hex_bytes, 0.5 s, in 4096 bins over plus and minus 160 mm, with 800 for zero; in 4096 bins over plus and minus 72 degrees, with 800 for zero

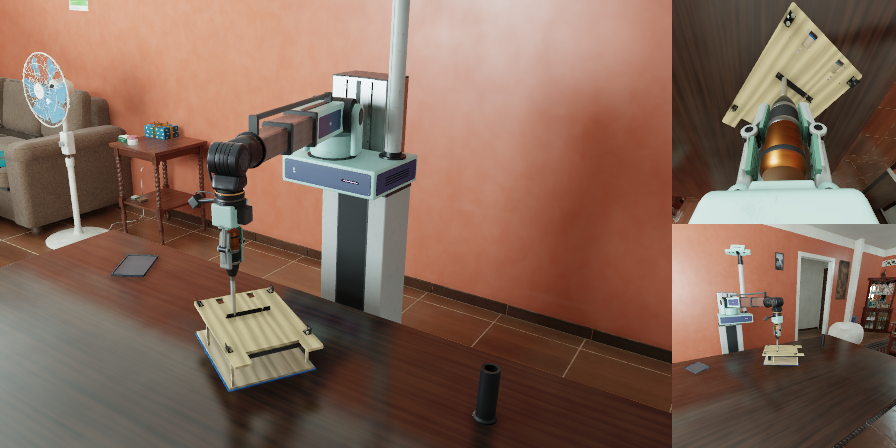R -217 565 1300, 0 100 0, 40 0 92, 34. Base. Camera 792, 1 35 94, 100 -3 0

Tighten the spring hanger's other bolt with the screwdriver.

80280282F800800800FFF800800800
